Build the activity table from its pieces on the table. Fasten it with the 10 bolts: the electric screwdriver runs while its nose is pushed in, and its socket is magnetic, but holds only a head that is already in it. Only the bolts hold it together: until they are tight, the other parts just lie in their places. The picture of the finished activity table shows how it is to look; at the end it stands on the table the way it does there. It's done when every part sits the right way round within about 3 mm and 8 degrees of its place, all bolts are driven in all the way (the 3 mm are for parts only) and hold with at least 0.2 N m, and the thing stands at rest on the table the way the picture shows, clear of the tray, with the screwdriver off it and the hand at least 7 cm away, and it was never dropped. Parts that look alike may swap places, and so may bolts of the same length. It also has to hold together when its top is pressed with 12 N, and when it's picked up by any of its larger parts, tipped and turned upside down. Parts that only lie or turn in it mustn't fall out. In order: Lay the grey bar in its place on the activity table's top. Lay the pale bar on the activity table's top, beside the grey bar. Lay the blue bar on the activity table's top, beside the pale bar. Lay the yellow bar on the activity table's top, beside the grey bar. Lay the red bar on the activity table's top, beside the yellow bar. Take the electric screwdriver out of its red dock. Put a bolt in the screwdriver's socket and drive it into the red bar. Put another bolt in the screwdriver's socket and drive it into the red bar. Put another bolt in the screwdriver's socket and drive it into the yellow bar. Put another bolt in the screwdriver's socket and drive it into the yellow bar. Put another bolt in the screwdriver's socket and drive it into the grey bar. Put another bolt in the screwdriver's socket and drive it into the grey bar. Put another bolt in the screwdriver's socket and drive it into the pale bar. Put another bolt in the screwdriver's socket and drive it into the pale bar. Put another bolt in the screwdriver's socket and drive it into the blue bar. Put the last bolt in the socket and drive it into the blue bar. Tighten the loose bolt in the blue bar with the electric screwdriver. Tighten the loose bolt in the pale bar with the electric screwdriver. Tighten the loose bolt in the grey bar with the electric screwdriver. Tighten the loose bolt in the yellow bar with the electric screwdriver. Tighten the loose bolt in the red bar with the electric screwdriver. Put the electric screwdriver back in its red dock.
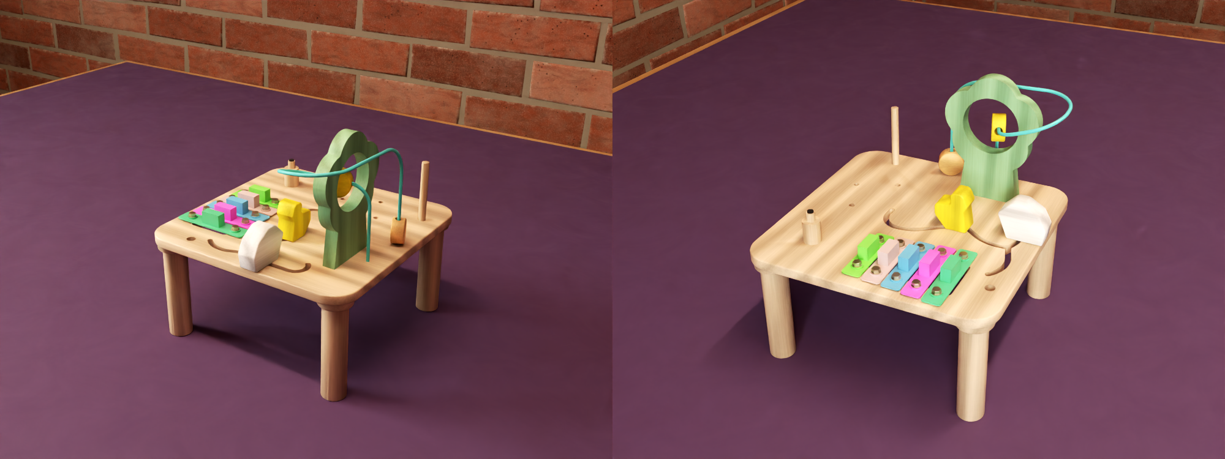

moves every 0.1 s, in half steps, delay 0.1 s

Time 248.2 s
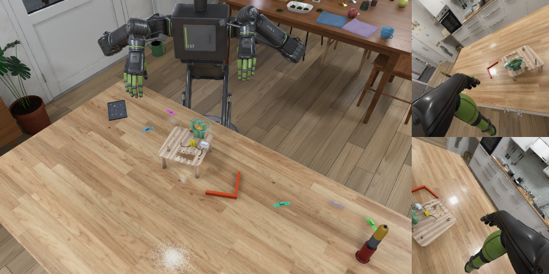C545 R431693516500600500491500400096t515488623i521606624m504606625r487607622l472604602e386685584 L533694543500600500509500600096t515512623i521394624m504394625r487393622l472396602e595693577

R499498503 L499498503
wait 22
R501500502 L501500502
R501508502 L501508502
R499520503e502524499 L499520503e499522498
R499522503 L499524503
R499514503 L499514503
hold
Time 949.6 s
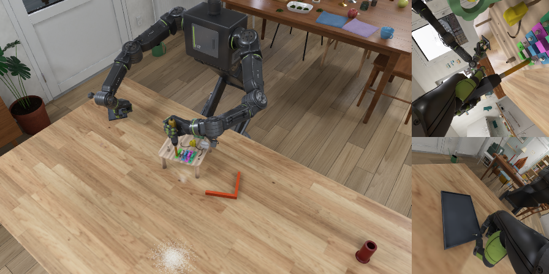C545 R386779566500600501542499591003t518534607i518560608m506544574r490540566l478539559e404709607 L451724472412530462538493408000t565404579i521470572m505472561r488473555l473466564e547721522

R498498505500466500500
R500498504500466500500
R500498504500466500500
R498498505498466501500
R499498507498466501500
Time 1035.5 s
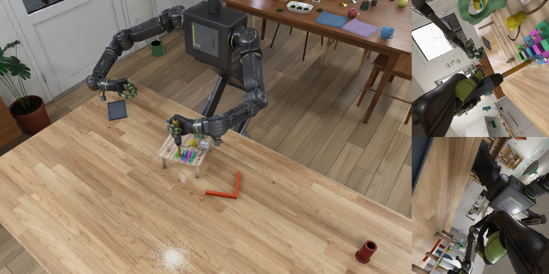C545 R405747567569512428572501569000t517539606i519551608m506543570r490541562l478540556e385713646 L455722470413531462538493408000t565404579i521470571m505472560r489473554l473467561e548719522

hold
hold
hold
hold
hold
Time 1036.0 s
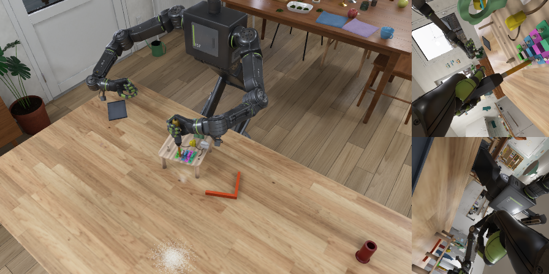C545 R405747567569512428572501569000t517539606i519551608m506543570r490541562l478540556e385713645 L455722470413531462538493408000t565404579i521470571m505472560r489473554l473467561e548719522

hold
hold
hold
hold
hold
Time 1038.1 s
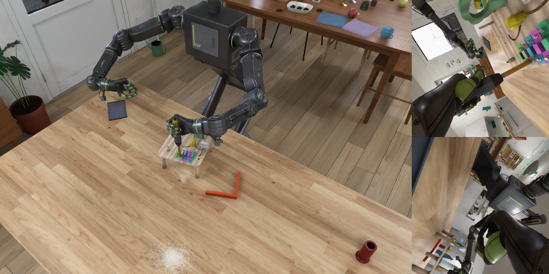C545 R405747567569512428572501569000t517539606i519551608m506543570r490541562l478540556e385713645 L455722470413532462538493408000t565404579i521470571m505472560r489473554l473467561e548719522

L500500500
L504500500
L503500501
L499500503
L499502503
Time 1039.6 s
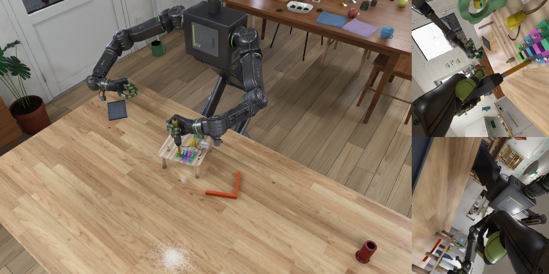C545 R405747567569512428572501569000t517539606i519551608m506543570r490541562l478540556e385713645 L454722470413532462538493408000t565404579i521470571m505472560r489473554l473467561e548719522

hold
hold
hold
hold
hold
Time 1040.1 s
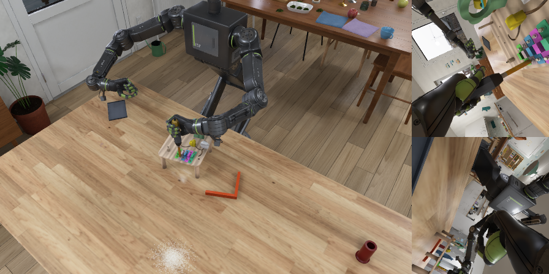C545 R405747567569512428572501569000t517539606i519551608m506543570r490541562l478540556e385713645 L454722470413532462538493408000t565404579i521470571m505472560r489473554l473467561e548719522

hold
hold
hold
hold
hold
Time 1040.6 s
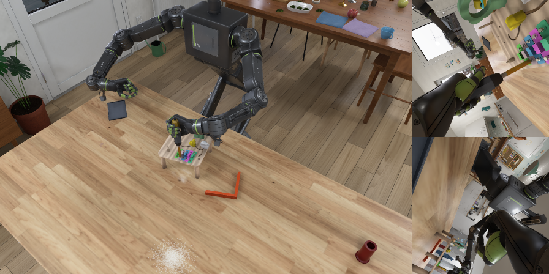C545 R405747567569512428572501569000t517539606i519551608m506543570r490541562l478540556e385713645 L454722470413532462538493408000t565404579i521470571m505472560r489473554l473467561e548719522

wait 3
L500504500
L500506500
L500508500
L500512500
L501512502
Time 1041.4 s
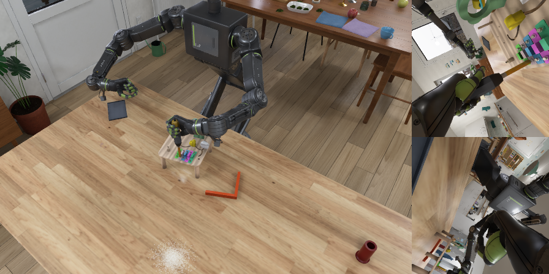C545 R405747567569512428572501569000t517539606i519551608m506543570r490541562l478540556e385713645 L454723470413532462538493408000t565404579i521470571m505472560r489473554l473467561e547719522

L501510502
L501512502
L500512500
L502512499
L503514501
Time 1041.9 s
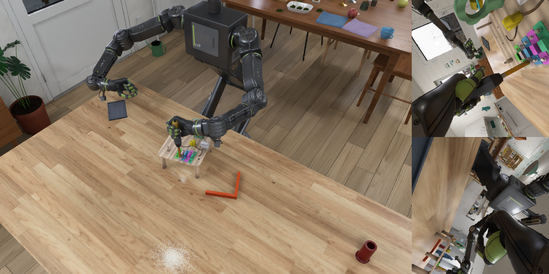C545 R405747567569512428572501569000t517539606i519551608m506543570r490541562l478540556e385713645 L454724470413532462538493408000t565404579i521470571m505472560r489473554l473467561e547720522

hold
hold
hold
hold
hold
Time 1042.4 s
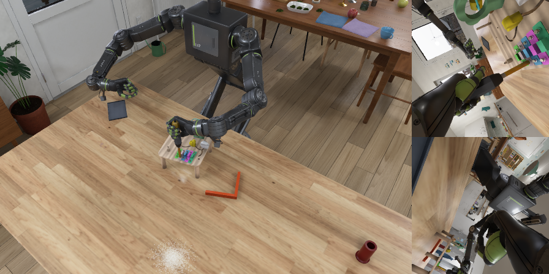C545 R405747567569512428572501569000t517539606i519551608m506543570r490541562l478540556e385713645 L454724470413532462538493408000t565404579i521470571m505472560r489473554l473467561e547720522

hold
hold
hold
hold
hold
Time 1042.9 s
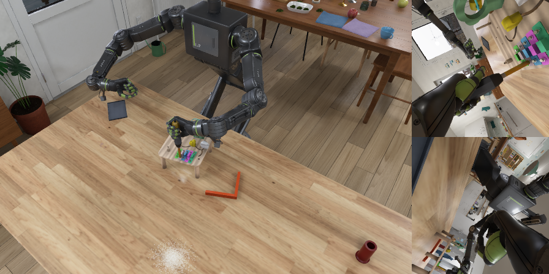C545 R405747567569512428572501569000t517539606i519551608m506543570r490541562l478540556e385713645 L454724470413532462538493408000t565404579i521470571m505472560r489473554l473467561e547720522

hold
hold
hold
hold
hold
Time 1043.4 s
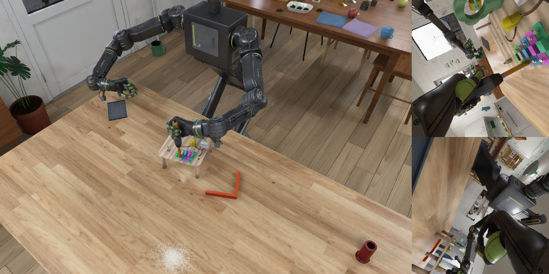C545 R405747567569512428572501569000t517539606i519551608m506543570r490541562l478540556e385713645 L454724470413532462538493408000t565404579i521470571m505472560r489473554l473467561e547720522

hold
L501508502
Ll500500498
hold
hold
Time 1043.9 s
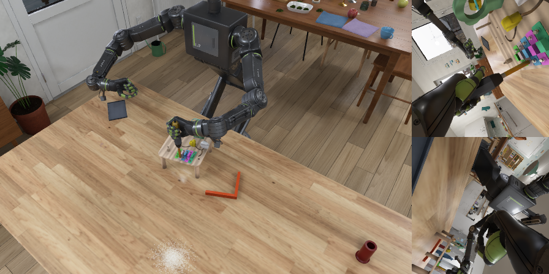C545 R405747567569512428572501569000t517539606i519551608m506543570r490541562l478540556e385713645 L454724470413532462538493408000t565404579i521470571m505472560r489473554l473468561e547720522

hold
hold
hold
hold
hold
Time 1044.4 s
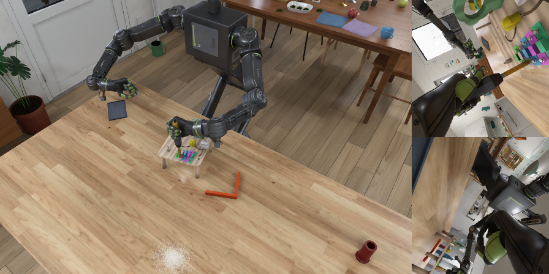C545 R405747567569512428572501569000t517539606i519551608m506543570r490541562l478540556e385713645 L454724470413532462538493408000t565404579i521470571m505472560r489473554l473468561e547720522

hold
hold
hold
hold
hold
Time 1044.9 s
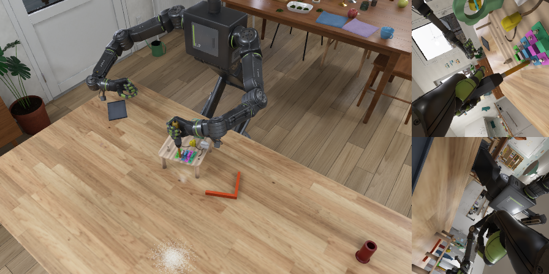C545 R405747567569512428572501569000t517539606i519551608m506543570r490541562l478540556e385713645 L454724470413532462538493408000t565404579i521470571m505472560r489473554l473468561e547720522

hold
hold
hold
hold
hold
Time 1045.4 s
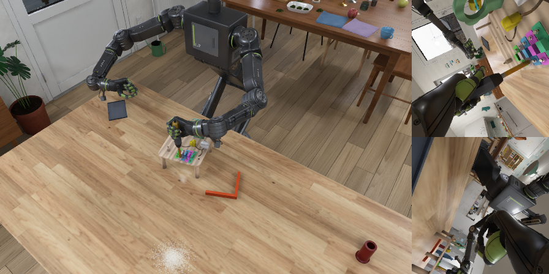C545 R405747567569512428572501569000t517539606i519551608m506543570r490541562l478540556e385713645 L454724470413532462538493408000t565404579i521470571m505472560r489473554l473468561e547720522

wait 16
L501506502
L504496503
L500490504499500498500
L485498505499500485500
L468506503499500471500
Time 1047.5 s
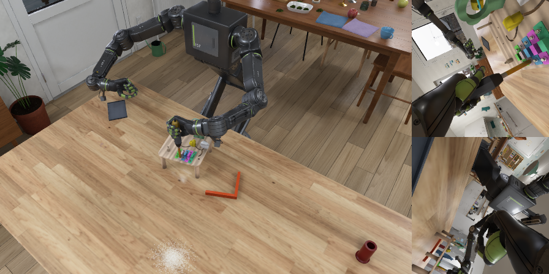C545 R405747567569512428572501569000t517539606i519551608m506543570r490541562l478540556e385713645 L454723470414533462538492408000t565404579i521470572m505472560r489473554l473468561e548720522

L461510502500500464500
L459512503501500462500
L461516502499500462500
L464514505498500465500
L480498506500498478500
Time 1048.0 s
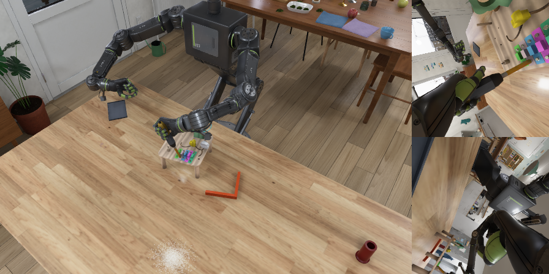C545 R405747567569512428572501569000t517539606i519551608m506543570r490541562l478540556e385713646 L444728470427557462533481408000t565404579i521470571m505472560r489473554l473468561e533708520

L496480505
L510474502501500506500
L518474500499500516500e529506494
L532476497500500522500
L544476498499500525500
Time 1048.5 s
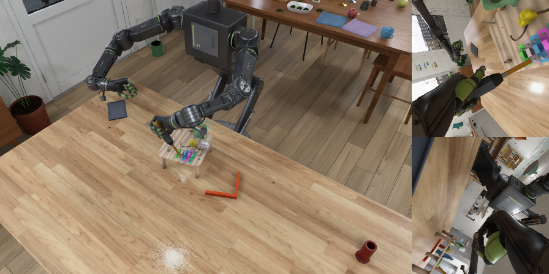C545 R405747567569512428572501569000t517539606i519551608m506543570r490541562l478540556e385713646 L443726470430560462533480408000t565404579i521470572m505472560r489473554l473468561e531705519

L552476496501500529500
L551480499502502530500
L547488499501502529500
L536498500499500525500
L525500501498500519500
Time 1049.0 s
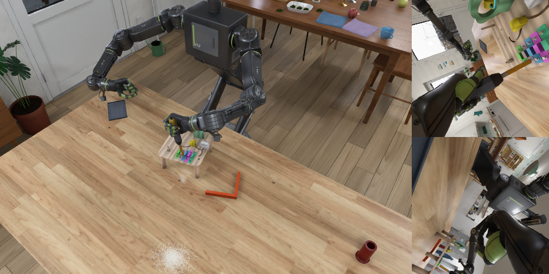C545 R405747567569512428572501569000t517539606i519551608m506543570r490541562l478540556e385713646 L455720469417540462537489408000t565404579i521470571m505472560r489473554l473468561e546714520

L517500503499500512500
L509498504
L504498503501500502500
hold
hold
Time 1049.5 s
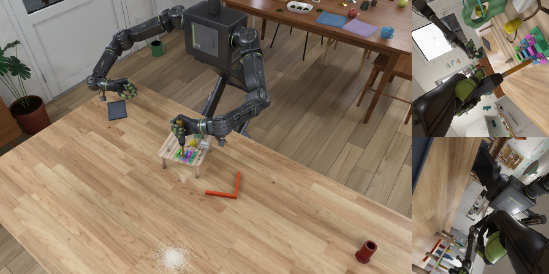C545 R405747567569512428572501569000t517539606i519551608m506543570r490541562l478540556e385713646 L459721469413531462538492408000t565404579i521470571m505472560r489473554l473468561e551719522

hold
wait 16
L502498504
L501500502
L501502502
L501504502
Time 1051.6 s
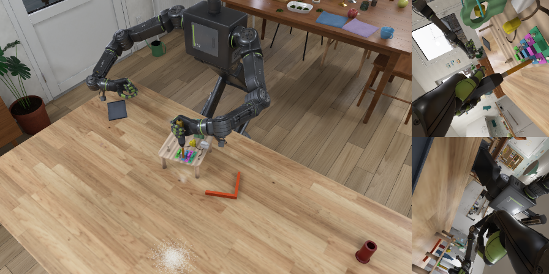C545 R405747567569512428572501569000t517539606i519551608m506543570r490541562l478540556e385713646 L458721469413531462538493408000t565404579i521470571m505472560r489473554l473468561e551719522

hold
L499500503
hold
L497500504
hold
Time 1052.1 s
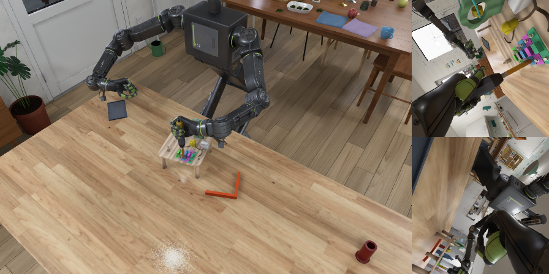C545 R405747567569512428572501569000t517539606i519551608m506543570r490541562l478540556e385713646 L458723469413531462538492408000t565404579i521470571m505472560r489473554l473468561e550719522

L500498500
L503498501
L502498504
L500498504
L498496501
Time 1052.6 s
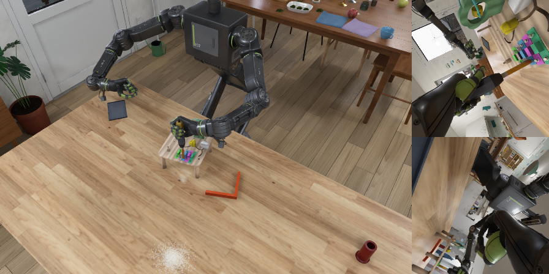C545 R405747567569512428572501569000t517539606i519551608m506543570r490541562l478540556e385713645 L458723469413531462538492408000t565404579i521470571m505472560r489473554l473468561e550719522

hold
L501496502
L502498504500500500500
hold
L501500502
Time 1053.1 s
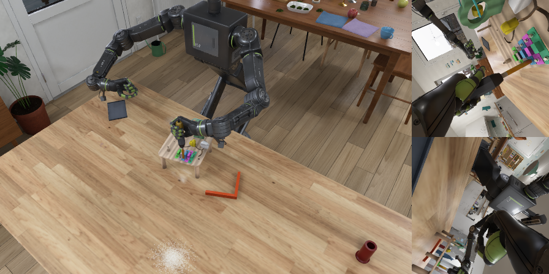C545 R405747567569512428572501569000t517539606i519551608m506543570r490541562l478540556e385713645 L458723468413532462538493408000t565404579i521470571m505472560r489473554l473468561e550719522

hold
hold
hold
hold
hold
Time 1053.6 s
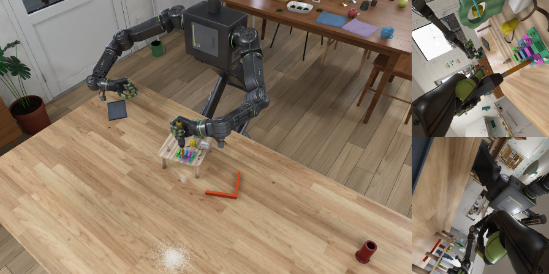C545 R405747567569512428572501569000t517539606i519551608m506543570r490541562l478540556e385713645 L458723468413532462538493408000t565404579i521470571m505472560r489473554l473468561e550719522

hold
hold
hold
hold
hold
